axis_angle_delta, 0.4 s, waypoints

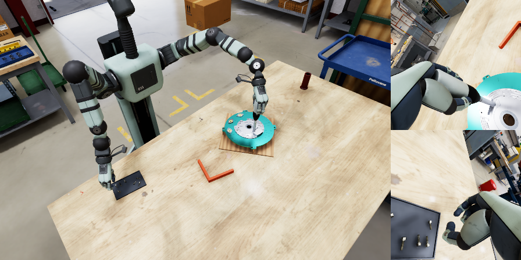R 446 -426 71, 0 -1 -100, 77 -63 1, 7, tips 15 25 90, 15 53 91, 6 37 62, -9 34 55. L 668 268 208, 0 -7 -100, -89 46 -3, 27, tips 13 -19 104, 20 -59 105, 5 -59 105, -8 -36 47. Base. Camera 1154 -475 983, -55 42 -72, 66 75 -7

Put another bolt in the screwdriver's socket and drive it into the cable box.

right position: -0.1 0.0 0.0; gripper: 0.7; thumb: 0.1 0.1 0.0; index: 0.0 0.0 0.0; middle: 0.0 0.0 0.0; ring: 0.0 0.0 0.0
left position: 0.0 0.0 -0.7; rotation: -0.25 -0.84 0.49 0.1; gripper: 1.3; thumb: 0.0 -1.0 -0.2; index: -0.1 0.5 -0.1; middle: 0.0 0.5 -0.2
base: 0.0 0.0 0.0
